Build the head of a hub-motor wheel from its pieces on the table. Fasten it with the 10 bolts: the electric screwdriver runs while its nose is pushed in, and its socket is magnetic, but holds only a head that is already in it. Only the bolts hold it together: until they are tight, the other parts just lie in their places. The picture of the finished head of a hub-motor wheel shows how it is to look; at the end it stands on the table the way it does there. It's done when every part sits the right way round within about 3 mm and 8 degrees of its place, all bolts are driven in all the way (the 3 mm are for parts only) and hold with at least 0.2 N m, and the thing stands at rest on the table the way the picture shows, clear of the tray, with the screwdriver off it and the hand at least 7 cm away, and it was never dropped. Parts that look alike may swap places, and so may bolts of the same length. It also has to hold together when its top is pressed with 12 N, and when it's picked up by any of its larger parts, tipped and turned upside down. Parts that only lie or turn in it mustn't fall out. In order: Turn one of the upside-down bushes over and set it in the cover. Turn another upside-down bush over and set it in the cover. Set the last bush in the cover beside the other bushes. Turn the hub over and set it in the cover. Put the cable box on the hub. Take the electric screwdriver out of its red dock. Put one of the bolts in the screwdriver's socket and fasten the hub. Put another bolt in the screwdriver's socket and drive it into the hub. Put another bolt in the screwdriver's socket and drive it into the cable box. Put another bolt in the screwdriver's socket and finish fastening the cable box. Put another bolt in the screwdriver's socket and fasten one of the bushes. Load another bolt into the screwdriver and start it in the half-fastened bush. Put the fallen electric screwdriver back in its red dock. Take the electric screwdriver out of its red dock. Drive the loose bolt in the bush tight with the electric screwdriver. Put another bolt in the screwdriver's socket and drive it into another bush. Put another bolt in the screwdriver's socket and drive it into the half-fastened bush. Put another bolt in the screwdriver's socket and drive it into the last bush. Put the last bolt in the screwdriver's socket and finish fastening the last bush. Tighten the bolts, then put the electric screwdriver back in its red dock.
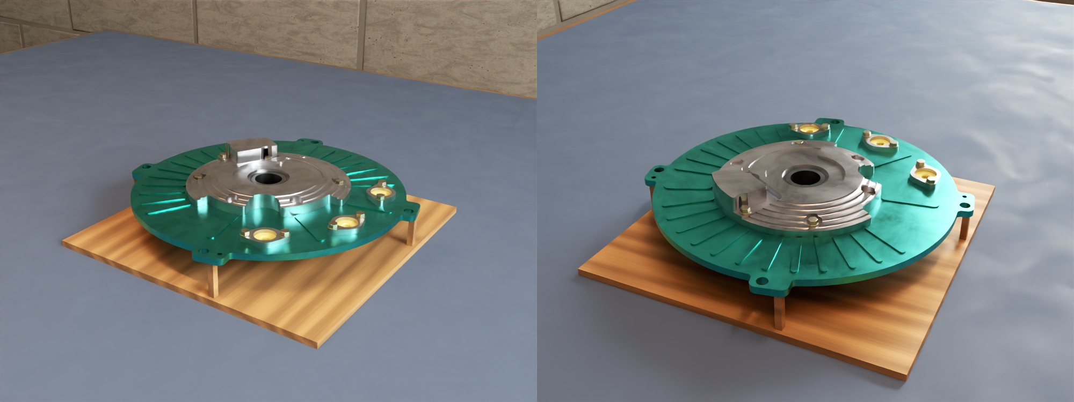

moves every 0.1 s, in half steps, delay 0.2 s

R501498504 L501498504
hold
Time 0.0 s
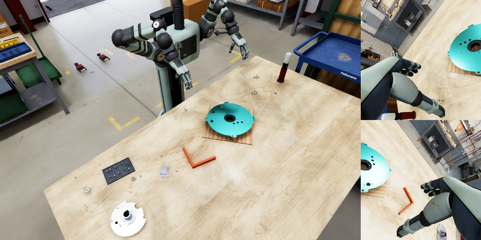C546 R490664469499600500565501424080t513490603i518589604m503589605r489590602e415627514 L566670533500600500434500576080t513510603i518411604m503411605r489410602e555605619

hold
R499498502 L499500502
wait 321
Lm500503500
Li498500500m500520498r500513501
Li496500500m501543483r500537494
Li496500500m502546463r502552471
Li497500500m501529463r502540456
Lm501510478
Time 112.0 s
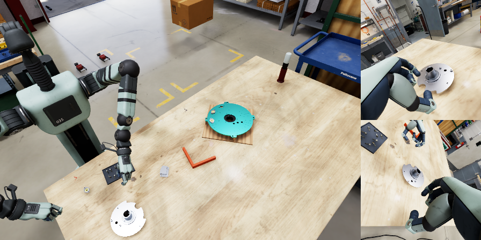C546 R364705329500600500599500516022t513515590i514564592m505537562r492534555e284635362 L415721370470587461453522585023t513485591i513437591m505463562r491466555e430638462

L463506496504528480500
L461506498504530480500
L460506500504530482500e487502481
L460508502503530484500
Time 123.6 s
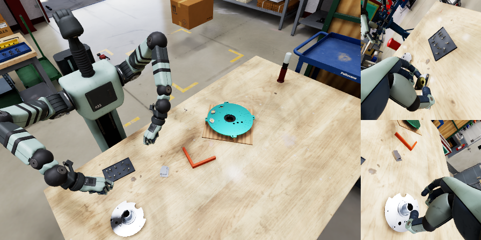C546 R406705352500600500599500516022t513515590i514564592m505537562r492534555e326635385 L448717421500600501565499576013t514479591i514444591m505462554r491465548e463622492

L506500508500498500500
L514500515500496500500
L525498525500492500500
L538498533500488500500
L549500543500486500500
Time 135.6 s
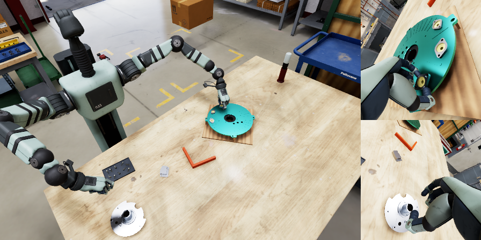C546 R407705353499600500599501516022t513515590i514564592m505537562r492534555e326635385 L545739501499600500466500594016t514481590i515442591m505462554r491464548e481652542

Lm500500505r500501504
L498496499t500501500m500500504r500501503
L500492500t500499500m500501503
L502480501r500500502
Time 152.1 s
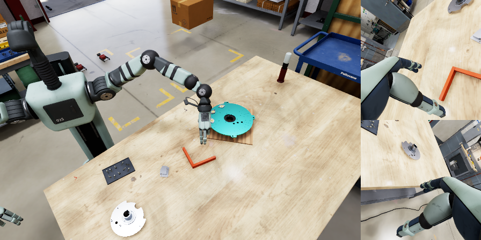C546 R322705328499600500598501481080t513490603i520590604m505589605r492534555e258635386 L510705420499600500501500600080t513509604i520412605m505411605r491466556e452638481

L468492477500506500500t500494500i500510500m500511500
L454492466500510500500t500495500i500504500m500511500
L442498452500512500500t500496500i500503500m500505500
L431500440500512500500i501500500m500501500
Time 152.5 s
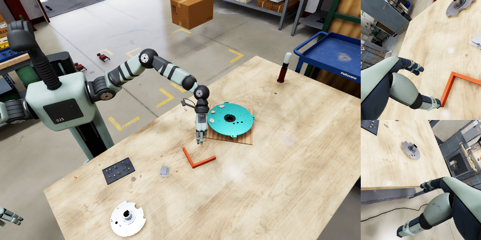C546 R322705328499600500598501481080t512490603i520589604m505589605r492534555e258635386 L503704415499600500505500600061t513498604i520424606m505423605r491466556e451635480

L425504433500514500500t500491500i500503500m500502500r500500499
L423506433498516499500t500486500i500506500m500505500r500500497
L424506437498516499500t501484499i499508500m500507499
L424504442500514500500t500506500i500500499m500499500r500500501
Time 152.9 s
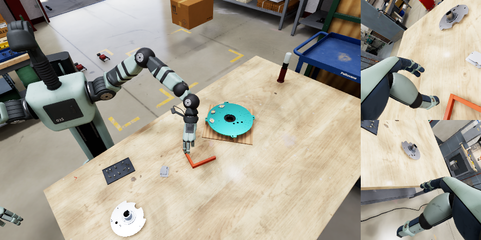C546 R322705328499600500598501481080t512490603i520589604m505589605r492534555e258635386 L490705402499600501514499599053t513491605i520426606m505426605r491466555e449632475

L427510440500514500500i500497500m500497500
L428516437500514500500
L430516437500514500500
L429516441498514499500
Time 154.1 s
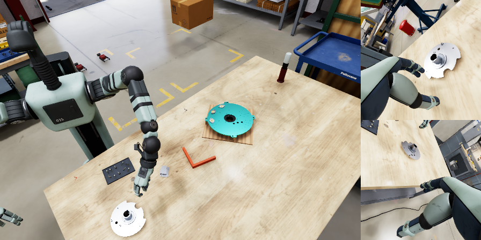C546 R322705327499600500598501481080t512490603i520589604m505589605r492534555e258635386 L443717360500600501546499589055t513495605i520427606m505427605r491466555e439634443

L439542449498512499500
L449542456499510502500
L459536465499508502500
L468530477498506499500
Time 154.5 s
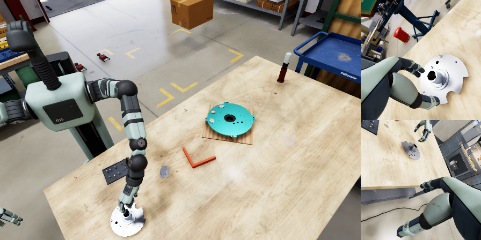C546 R322705327500600500598500481080t512490603i520589604m505589605r492534555e258635386 L429726348500600501555499584055t513495605i520427606m505427605r491466555e433641429

L478522489498504499500
L490512497
L496504501
L499500502
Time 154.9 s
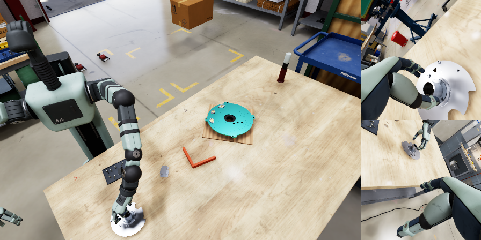C546 R322705327500600500598500481080t512490603i520589604m505589605r492534555e258635386 L422732343500600501558499581055t513495605i520427606m505427605r491466555e429648423

hold
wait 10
L501500503
L504502501
L506508500
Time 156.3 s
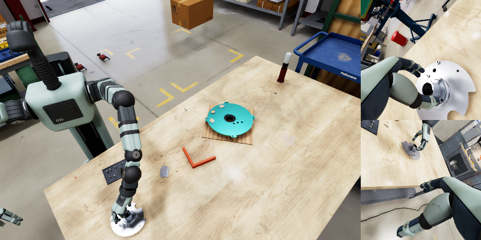C546 R322705327500600500598500481080t512490603i520589604m505589605r492534555e258635386 L422733343500600501558500581055t513495605i520427606m505427605r491466555e429648423

L507514498
L507520498
L507522498
L504520499
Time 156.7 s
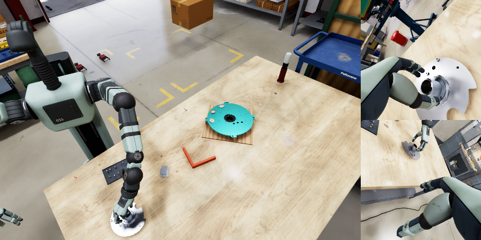C546 R322705327500600500598500481080t512490603i520589604m505589605r492534555e258635386 L424735342500600501558499581055t513495605i520427606m505427605r491466555e429651422

L501516503
L499512504
L499508502
L499504502
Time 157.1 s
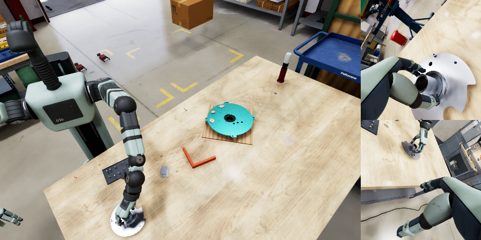C546 R322705327500600500598500481080t512490603i520589604m505589605r492534555e258635386 L424740341500600501558500581055t513495605i520427606m505427605r491466555e430654421

hold
hold
L499498502
hold
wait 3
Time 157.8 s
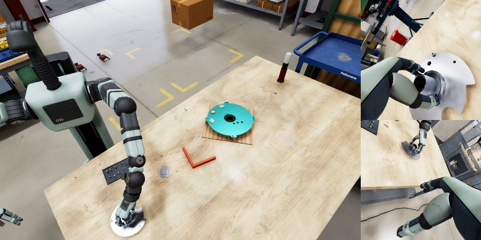C546 R322705327500600500598500481080t512490603i520589604m505589605r492534555e258635386 L424741341500600501558500581055t513495605i520427606m505427605r491466555e430655420

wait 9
Lt500498500i500501500m500503500
Lt500496500i500504500m500505500
Lt500495500m500505500
Lt500496500i500504500m500505500
Lt500496500i500504500m500505500
Lt500496500i500504500m500505500
Lt500496500i500505500m500505500
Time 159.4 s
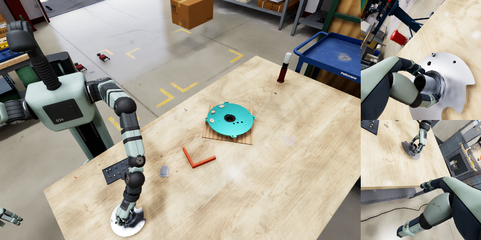C546 R322705327500600500598500481080t512490603i520589604m505589605r492534555e258635386 L424741341500600501558500581046t513490605i520431606m505432605r491466555e430655420

Lt500496500i500505500m500505500
Lt500496500i500506500m500505500
Lt500496500i500506500m500505500
Lt500495500i500506500m500505500
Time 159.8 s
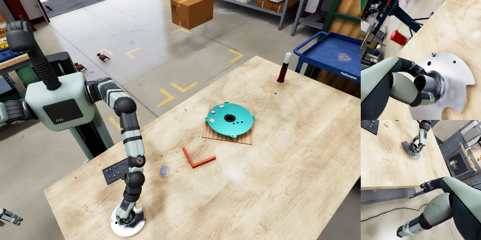C546 R322705327500600500598500481080t512490603i520589604m505589605r492534555e258635386 L424741341500600501558500581036t513486605i520436606m505438605r491466555e430655420

Lt500500499i500506500m500499500
Lt500496499i500503499m500502499
Lt501487497i499505498m500506498r500500498
Lt501479495i499509497m500510497
Lt502477494i499510497m500510496r500500498
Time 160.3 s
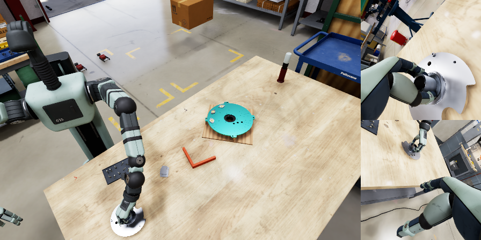C546 R322705327500600500598500481080t512490603i520589604m505589605r492534555e258635386 L424741341500600501558500581030t513484604i520442606m505442605r491466555e430655420

Li499511497r500500498
Lr500500498
Lr500500498
Lr500500498
Lr500500498
Lr500499498
Lr500499498
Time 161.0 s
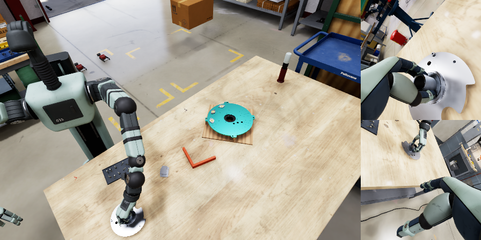C546 R322705327500600500598500481080t512490603i520589604m505589605r492534555e258635386 L424741341500600501558500581027t513482604i520443605m505442605r491466550e430655420

Lr500499498
Lr500499498
hold
L499496502
L500490500
L497480501
L497464503500498500500
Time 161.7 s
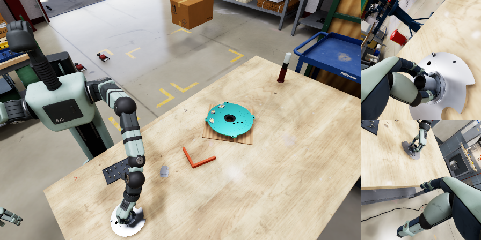C546 R322705327500600500598500481080t512490603i520589604m505589605r492534555e258635386 L424741341500600501558499581027t513482604i520443605m505442605r491464547e430655420

L497444510500496500500e505466516
L498424514498494499500m499510496
L498420520498490499500
L498424527500486500500
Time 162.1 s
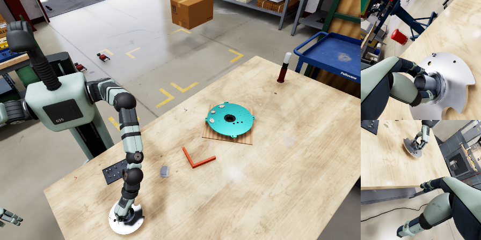C546 R322705327499600500598501481080t512490603i520589604m505589605r492534555e258635387 L424731342500600501556499583027t513482604i520443605m505442605r491464547e430647424

L497432535500482500500
L495434542500480500500
L493438548500478500500
L492442550500476500500
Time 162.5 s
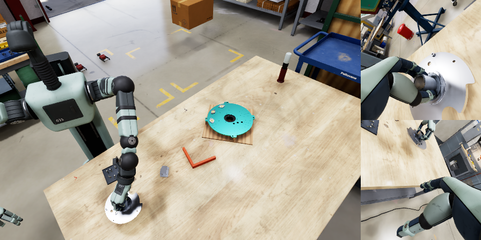C546 R322705327500600500598501481080t512490603i520589604m505589605r492534555e258635386 L423716349500600501544499590027t513482604i520443605m504442605r491464547e430633433

L493452546500478500500
L493460535500482500500
L494470523500486500500
L497478516500492500500
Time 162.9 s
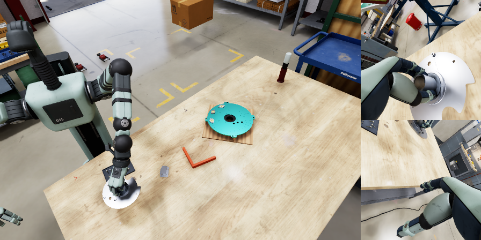C546 R322705328500600500598500481080t512490603i520589604m505589605r492534555e258635386 L422707358500600501531499595027t513482604i520443605m504442605r491464547e429624442

L499486510
hold
hold
hold
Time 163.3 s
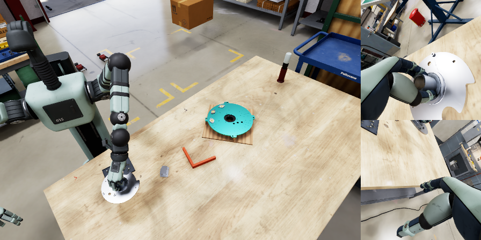C546 R322705327500600500598501481080t512490603i520589604m505589605r492534555e258635386 L421704361500600501525499597027t513482604i520443605m504442605r491464547e428620446

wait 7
Lm501510496
hold
hold
hold
hold
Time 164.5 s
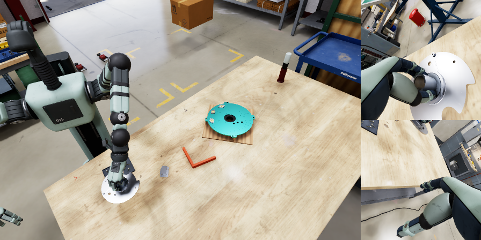C546 R322705327500600500598500481080t512490603i520589604m505589605r492534555e258635386 L421704361500600501526499597027t513482604i520443605m506442605r491464547e428620446

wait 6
Lt503479494i498512496
hold
hold
Li498511497
hold
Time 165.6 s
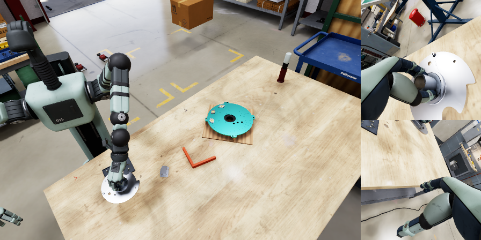C546 R322705327500600500598501481080t512490603i520589604m505589605r492534555e258635386 L421704361500600501526499597027t514482604i521443605m506442605r491464547e428620446

hold
Lt501479494
hold
hold
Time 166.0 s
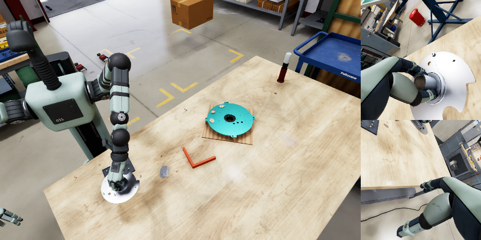C546 R322705327500600500598501481080t512490603i520589604m505589605r492534555e258635386 L421704361500600501526499597027t514482604i520443605m506442605r491464547e428620446

hold
hold
B499502500
B498506500
B496513500
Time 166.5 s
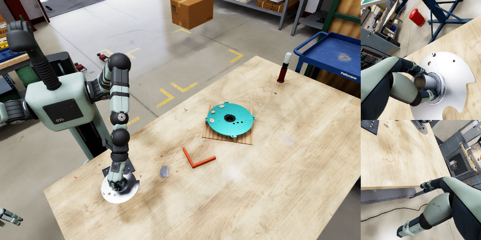C546 R322705327500600500598500481080t512490603i520589604m505589605r492534555e258635387 L421704361500600501526499597027t514482604i520443605m506442605r491464547e428620447

B493521500
B490528500
B488534500
B486540500
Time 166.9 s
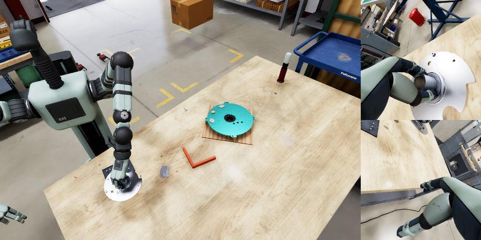C546 R326705330500600500598500481080t512490603i520589604m505589605r492534555e263635390 L425704364500600501526499597027t514482604i520443605m506442605r491464547e432620450

B484546500
B482551500
B481555500
L503494505 B480558500
